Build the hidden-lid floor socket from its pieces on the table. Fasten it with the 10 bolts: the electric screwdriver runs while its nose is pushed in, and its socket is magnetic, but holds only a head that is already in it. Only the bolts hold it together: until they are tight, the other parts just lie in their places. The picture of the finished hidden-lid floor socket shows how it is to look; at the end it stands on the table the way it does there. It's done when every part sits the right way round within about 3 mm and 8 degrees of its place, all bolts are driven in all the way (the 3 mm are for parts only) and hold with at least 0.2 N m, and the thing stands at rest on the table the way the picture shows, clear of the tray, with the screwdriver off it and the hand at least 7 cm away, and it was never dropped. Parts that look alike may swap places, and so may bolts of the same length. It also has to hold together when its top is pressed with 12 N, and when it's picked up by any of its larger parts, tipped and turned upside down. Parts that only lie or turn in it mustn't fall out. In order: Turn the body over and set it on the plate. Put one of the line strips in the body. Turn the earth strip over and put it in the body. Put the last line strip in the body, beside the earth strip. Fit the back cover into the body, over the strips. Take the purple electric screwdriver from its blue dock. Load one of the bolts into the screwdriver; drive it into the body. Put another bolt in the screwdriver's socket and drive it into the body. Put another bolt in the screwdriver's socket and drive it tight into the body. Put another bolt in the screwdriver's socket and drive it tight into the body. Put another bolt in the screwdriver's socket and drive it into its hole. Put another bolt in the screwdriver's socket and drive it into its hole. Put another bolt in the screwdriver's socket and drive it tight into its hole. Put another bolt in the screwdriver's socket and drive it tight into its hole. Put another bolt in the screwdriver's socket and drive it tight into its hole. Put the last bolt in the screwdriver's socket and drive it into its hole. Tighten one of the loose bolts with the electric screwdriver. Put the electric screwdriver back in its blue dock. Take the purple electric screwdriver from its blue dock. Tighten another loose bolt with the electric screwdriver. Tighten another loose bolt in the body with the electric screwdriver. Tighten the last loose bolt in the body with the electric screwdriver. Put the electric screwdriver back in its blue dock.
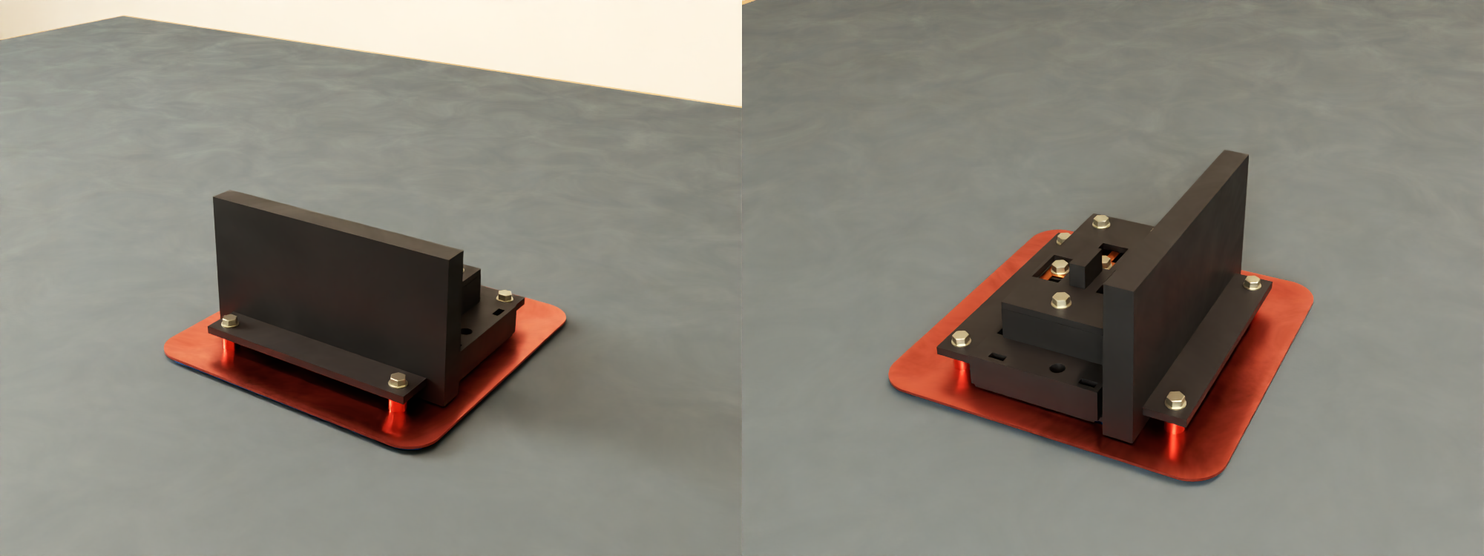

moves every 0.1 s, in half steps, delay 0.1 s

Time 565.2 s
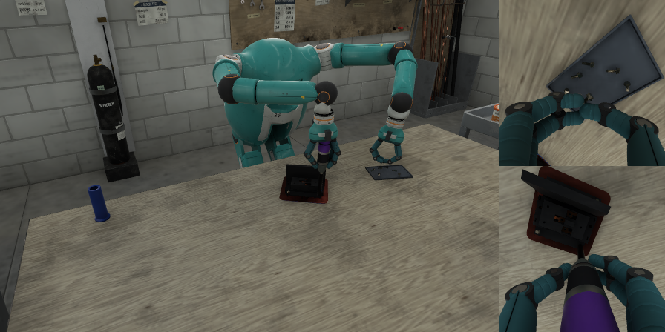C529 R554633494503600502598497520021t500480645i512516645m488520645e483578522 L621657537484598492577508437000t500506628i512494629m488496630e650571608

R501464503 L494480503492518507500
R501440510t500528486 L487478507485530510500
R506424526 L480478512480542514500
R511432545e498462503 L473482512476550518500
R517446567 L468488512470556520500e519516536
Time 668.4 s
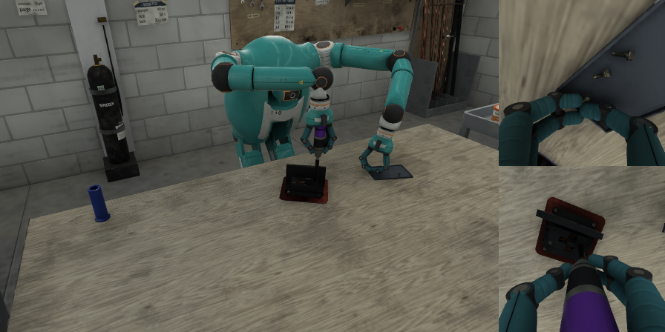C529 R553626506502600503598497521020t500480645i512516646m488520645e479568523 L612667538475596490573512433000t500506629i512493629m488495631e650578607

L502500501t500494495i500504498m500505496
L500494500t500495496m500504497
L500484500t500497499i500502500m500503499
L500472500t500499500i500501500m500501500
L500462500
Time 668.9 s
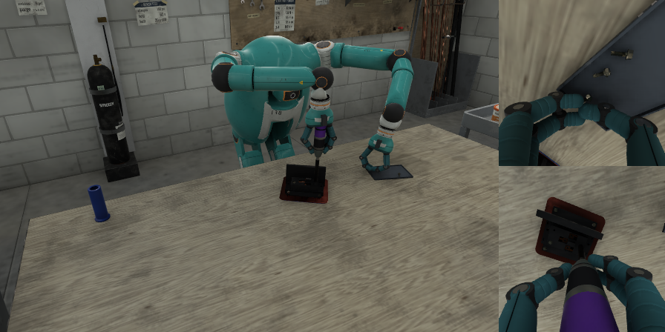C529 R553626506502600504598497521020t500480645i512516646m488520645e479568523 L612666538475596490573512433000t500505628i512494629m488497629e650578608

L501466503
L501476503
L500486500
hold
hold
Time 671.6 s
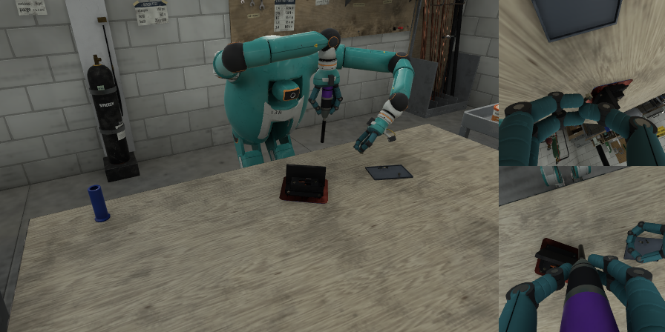C529 R563602539502600504598497521020t500480645i512516646m488520645e489553527 L598647543435570472493457410000t500505628i512494629m488497630e659585628

R506492515 L468488512440540509500
R502496504 L471492511440538509500
L471494511436534507500
R500498500 L468494512434530506500
L468492512433526506500
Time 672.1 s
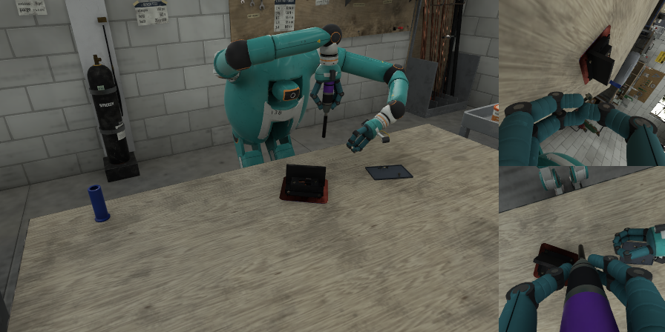C529 R565600543502600504598497521020t500480645i512516646m488520645e491552527 L589643546419546465471416454000t500505628i512494629m488497630e658600636

L468490512432524507500
L468490512430520506500
L469490510431516505500
L467492506431512505500e460572514
L466494499434508504500
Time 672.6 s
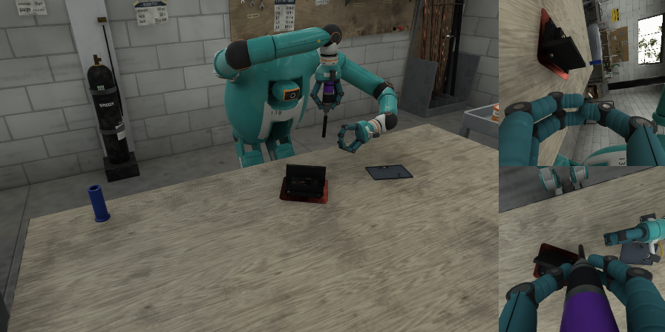C529 R565600544502600504598497521020t500480645i512516646m488520645e491552527 L580640549409518462472406521000t500505628i512494629m488497630e651621644

L460492493442504504500
L456492489455502502500
R500498500 L461494487474502501500
L468496487488502500500
L480498491496500500500
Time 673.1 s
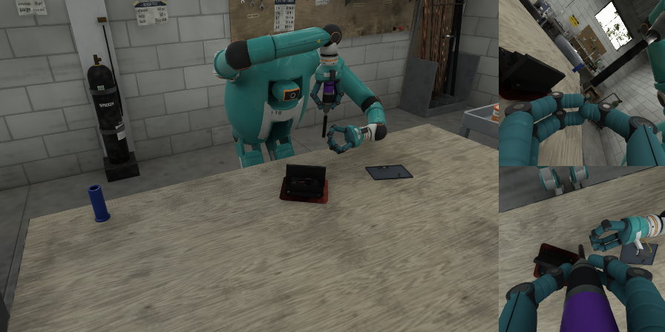C529 R565600544502600504598497521020t500480645i512516646m488520645e491552527 L569637547407497462476426563000t500505628i512494629m488497630e639636641

L493500496
L498500499
hold
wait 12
L494500499
L490498497
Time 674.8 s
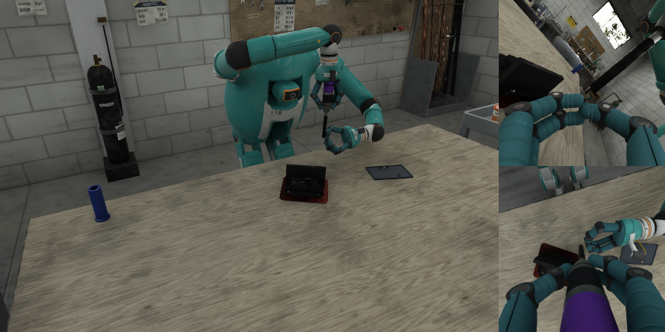C529 R565600544502600504598497521020t500480645i512516646m488520645e491552527 L567637546408497462476427564000t500505628i512494629m488497630e638637641

L486500497
L484500496
L487498495
L492496498
L497494501
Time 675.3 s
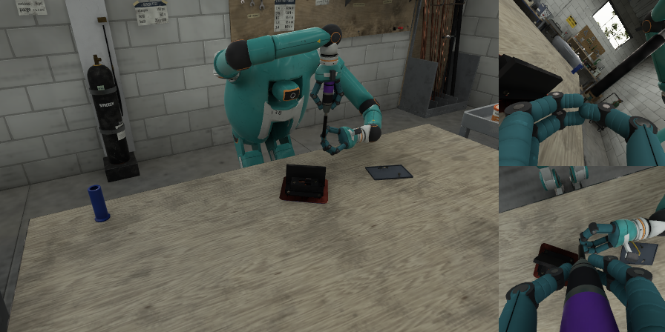C529 R565600544502600504598497521020t500480645i512516646m488520645e491552527 L564637544408497462476427564000t500505628i512494629m488497630e637638639

hold
L500496500
hold
L501498498
hold
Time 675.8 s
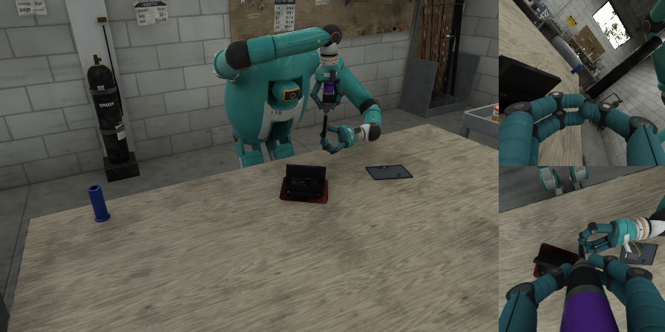C529 R565600544502600504598497521020t500480645i512516646m488520645e491552527 L563636544407497462476427564000t500505628i512494629m488497630e638637639

L498500499
L497500501
L498500503
L502500505
L505500503
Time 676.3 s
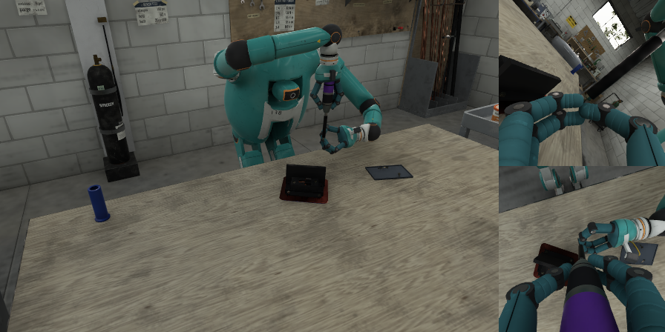C529 R565600544502600504598497521020t500480645i512516646m488520645e491552527 L563636545408497462476427564000t500505628i512494629m488497630e637637639

L505498498
L502498497
R500498500500494500500 L498498496
R500498500500476500500 L496500500
R500498500500458500500
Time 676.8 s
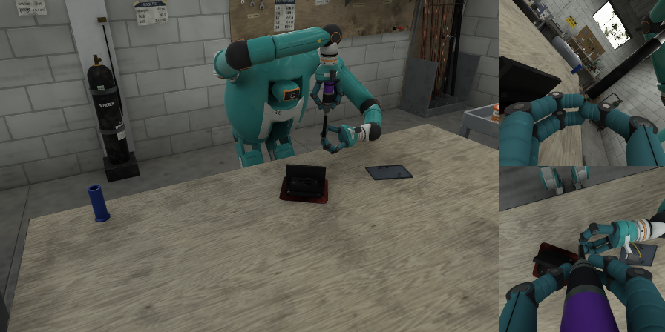C529 R565600543502600505596497529020t500480645i512516646m488520645e491553527 L564636544408497462476427564000t500505628i512494630m488497630e638637639

R502498501500452500500 L501500503
R502496501500450500500 L502498501
R502498501500450500500
R501500498500450500500
R500498500498450499500
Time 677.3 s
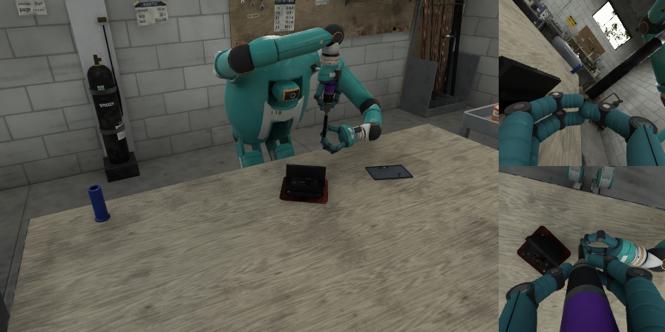C529 R565600544500600505575497566020t500480645i512516646m488520645e493555527 L564636545408497462476427564000t500505628i512494630m488497630e638637639

R500496500498450499500
R500496500500452500500
R500496500500450500500e504500500
R498498499500450500500
R498498499500460500500 L499498502
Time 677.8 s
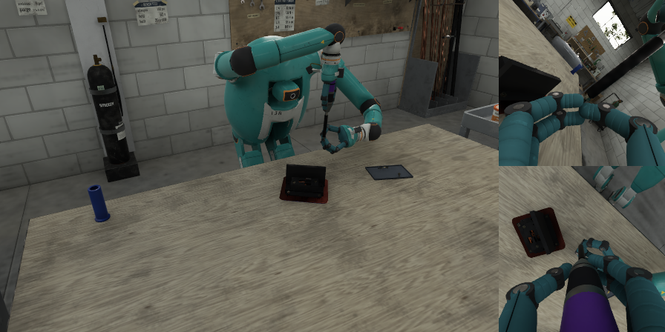C529 R565600543498600504536497593020t500480645i512516646m488520645e495557527 L564636545408497462476427564000t500505628i512494630m488497630e638637639

R500496500500496500500
R500500500500534500500
R500498500500550500500
R500498500500550500500e494488503
R502498501500550500500
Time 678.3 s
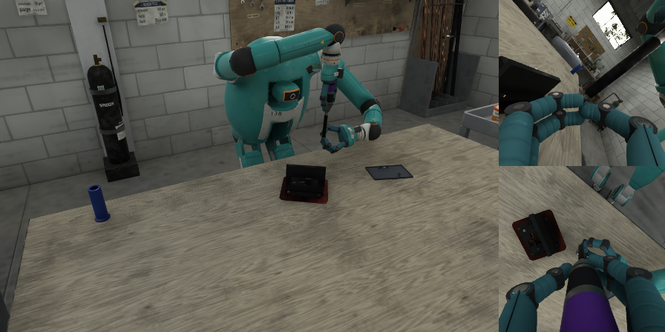C529 R565600543498600504550497587020t500480645i512516646m488520645e494557527 L564636545408497462476427564000t500505628i512493630m488497630e638637639

R502498501500550500500
R500506500502550501500 L502504501
R500496500500550500500
R497496501498550499500 L500496500
R497496501498550499500e490486501
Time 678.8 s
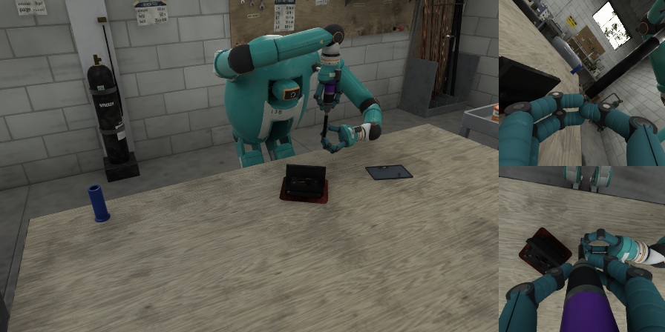C529 R565600543500600505584497554020t500480645i512516646m488520645e493555527 L564635545408497462476427564000t500505628i512493630m488497630e637636639

R500498500500548500500
R500498500500544500500
R500500500500528500500
R500498500
hold
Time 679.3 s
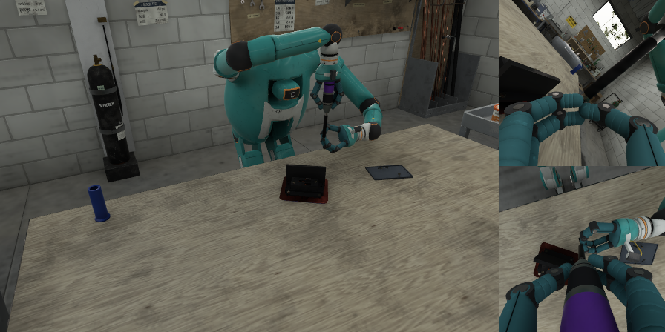C529 R565600543502600504598497521020t500480645i512516646m488520645e491553527 L564635545408497462476427564000t500505628i512493630m488497630e637636639

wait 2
L500502500
L500504500
L502506501
L502508501
L500508500
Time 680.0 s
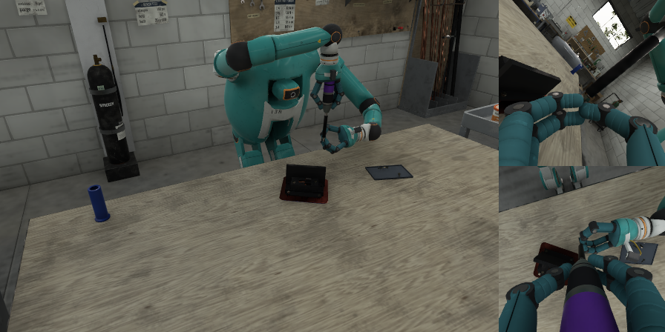C529 R565600543502600504598497521020t500480645i512516646m488520645e491553527 L564636545408497462476427564000t500505628i512493630m488497630e637637639

L497510501
L498510499
L503510499
L508508502
L515504506e511500509
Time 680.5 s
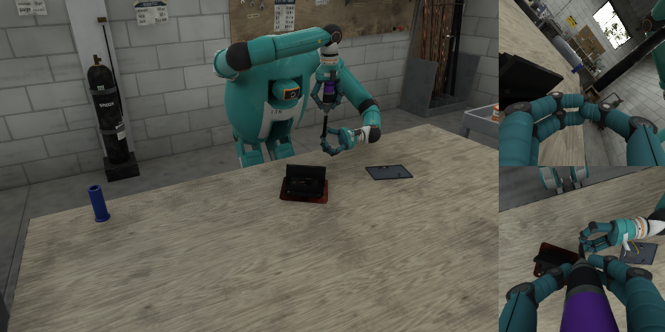C529 R565600543502600504598497521020t500480645i512516646m488520645e491553527 L564639545407497462476427564000t500505628i512493630m488497630e636638639

Re498496499 L515502506
L507500504e505500503
hold
hold
hold
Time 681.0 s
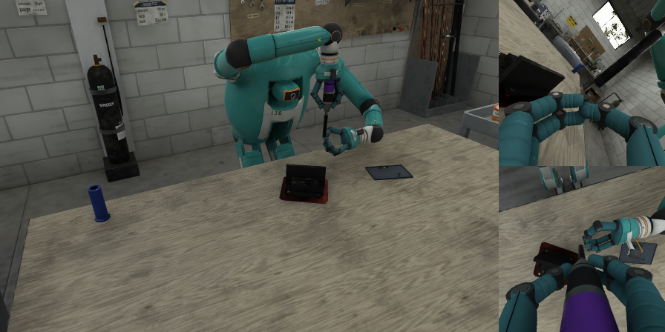C529 R565600543502600504598497521020t500480645i512516646m488520645e491552528 L566639546408497462476427564000t500505628i512493630m488497630e638638641

hold
hold
hold
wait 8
L500500500499500502500
L497502498497500505500
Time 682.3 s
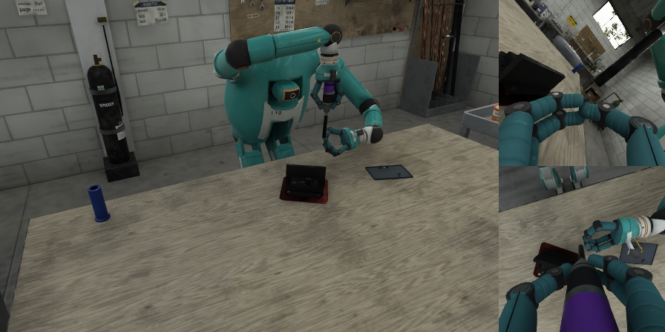C529 R565600543502600504598497521020t500480645i512516646m488520645e491552528 L566639546408497462476427564000t500505628i512493630m488497630e637638641

L493502496495500509500
L490502494494500515500
L491498492493500517500
L492484493493500512500
L493474496495500509500
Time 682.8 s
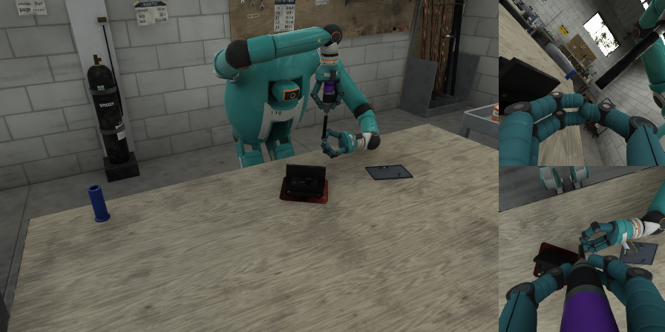C529 R565600543502600504598497521020t500480645i512516646m488520645e491552528 L565639544409485463484428568000t500505628i512493630m488497630e632643640

L496480500
L497488501
L500494500
L503496499
L502496497
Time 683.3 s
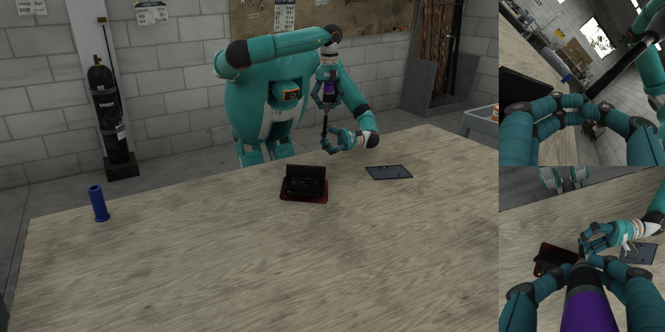C529 R565600543502600504598497521020t500480645i512516646m488520645e491552528 L564635544409482463486429569000t500505628i512493630m488497630e631643639

L498496495
L497498498
L495498502
L497498505
L501498507
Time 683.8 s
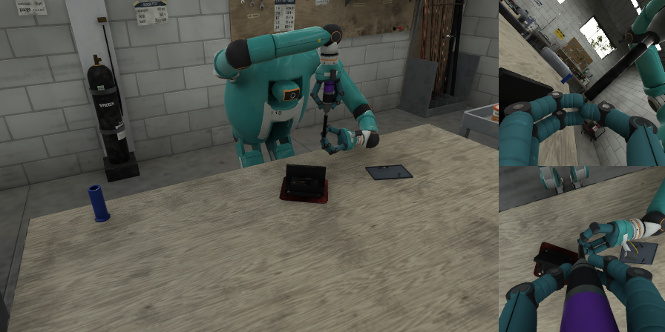C529 R565600543502600504598497521020t500480645i512516646m488520645e491552528 L563634544409482463486429569000t500505628i512493630m488497630e631643639

L504500505
L504500500
L504500498
R498498499500496500500 L500500496
R500498500500476500500
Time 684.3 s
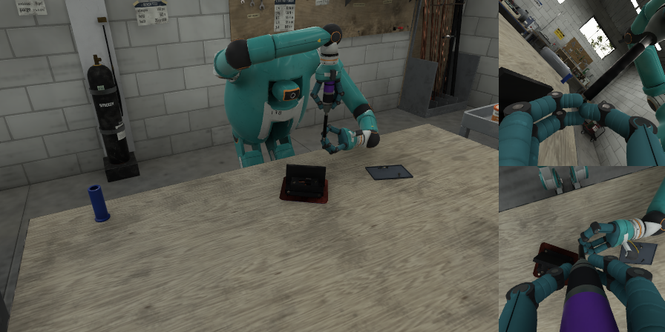C529 R565600543502600504597497522020t500480645i512516646m488520645e491552528 L564634544409482463486429569000t500505628i512493630m488497630e631643639

R500498500500458500500 L499500502
R500500500500452500500
R502500501500450500500
R502496501499450502500
R502496501499450502500
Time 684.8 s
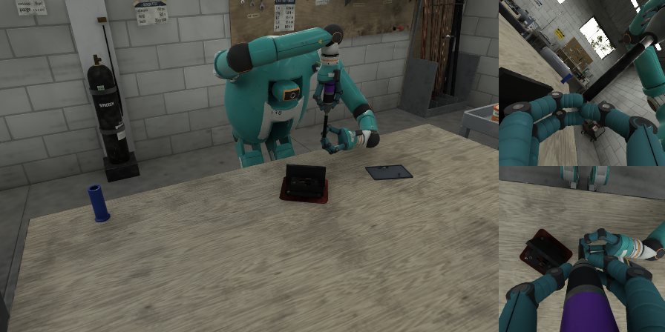C529 R565600543500600505581497558020t500480645i512516646m488520645e492554527 L564634544409482463486429569000t500505628i512493630m488497630e631643639

R500498500500450500500
R498498499500450500500
R500498500500450500500
R499500502500452500500
R499500502500450500500
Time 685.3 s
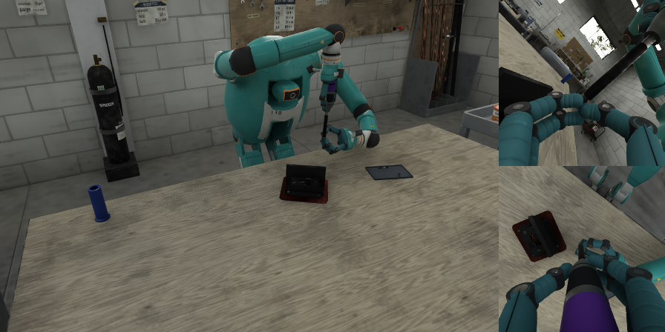C529 R565600543498600504545497589020t500480645i512516646m488520645e494557527 L564634544409482463486429569000t500505628i512493630m488497630e631643639

R499500502500460500500
R500498500499498502500e499494502 L500500500
R500498500499534502500
R498498499500548500500
R498500499500550500500
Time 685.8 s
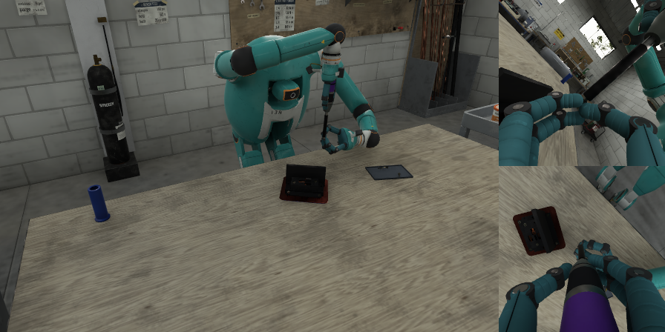C529 R565600543498600504545497589020t500480645i512516646m488520645e494557527 L564634544409482463486429569000t500505628i512493630m488497630e631643639

R500496500500550500500
R500496500500550500500e495488502
R500498500500550500500
R500498500500550500500
R500498500500550500500
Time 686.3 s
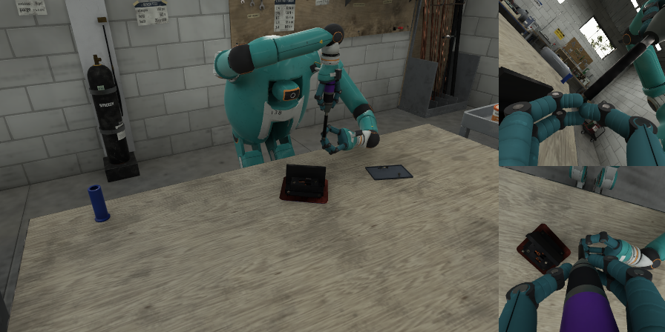C529 R565600543500600504579497562020t500480645i512516646m488520645e493555527 L564634544409482463486429569000t500505628i512493630m488497630e631643639

R499498502500550500500
R501498503500548500500e494488503
R501498503500544500500 Le503500499
R500498500500526500500e496492500
Le503506499
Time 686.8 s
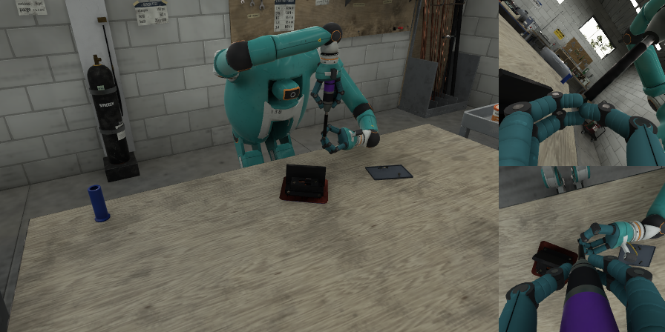C529 R565600543502600504597497522020t500480645i512516646m488520645e492553527 L564635544409482463486429569000t500505628i512493630m488497630e631642639

L501490498
hold
hold
L501500498
L500502500
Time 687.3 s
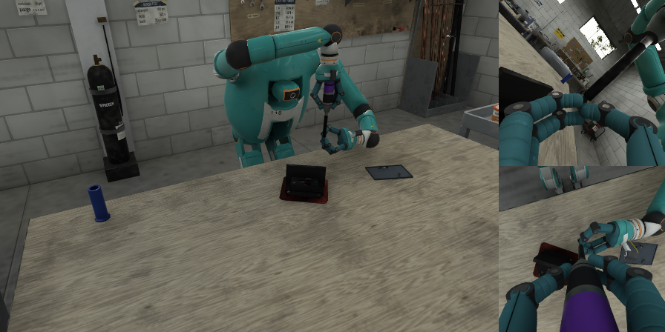C529 R565600543502600504598497521020t500480645i512516646m488520645e491552528 L564634544409482463486429569000t500505628i512493630m488497630e631643639

R499498502 L500504500
L498508499
L498510499
L500510500
L502510501
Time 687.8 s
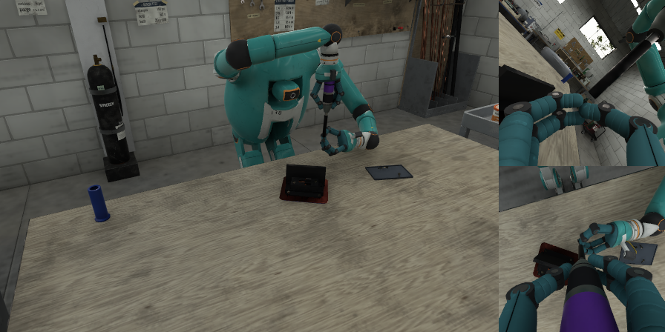C529 R565600543502600504598497521020t500480645i512516646m488520645e491552528 L564636544409482463486429569000t500505628i512493630m488497630e630644639

L503510502
L509508505
L517504507
L517500507
hold
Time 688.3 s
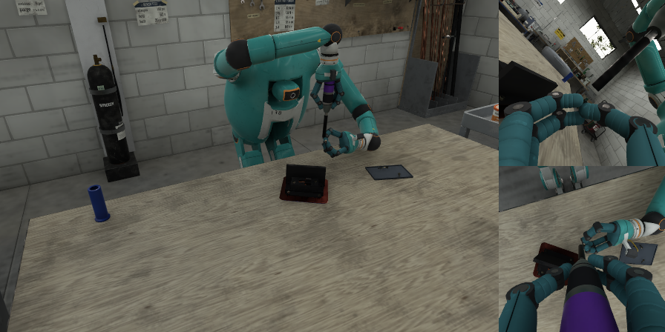C529 R565600543502600504598497521020t500480645i512516646m488520645e491552528 L567638545409482463486429569000t500505628i512493630m488497630e631644641

hold
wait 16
L497500501
L494502499
L490500497
L489496496
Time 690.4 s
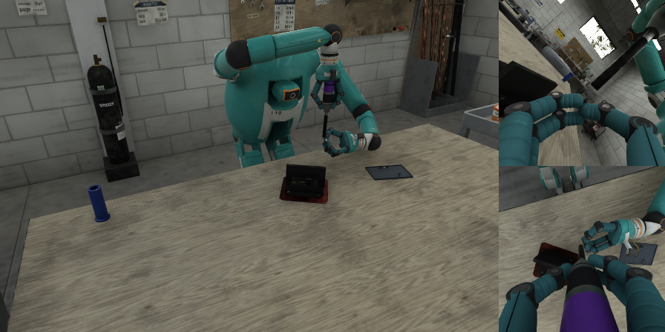C529 R565600543502600504598497521020t500480645i512516646m488520645e491552528 L566638545409482463486429569000t500505628i512493630m488497630e630644640

L490488497
L495480497
L499480497
L500488500
L502494501
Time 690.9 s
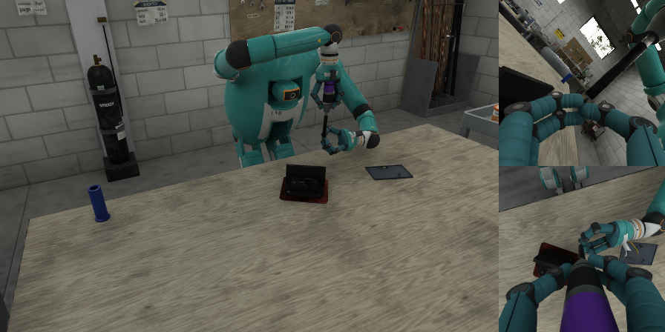C529 R565600543502600504598497521020t500480645i512516646m488520645e491552528 L564635544409482463486429569000t500505628i512493630m488497630e631643639

hold
L500496500
L498498499
L497498501
L496498502
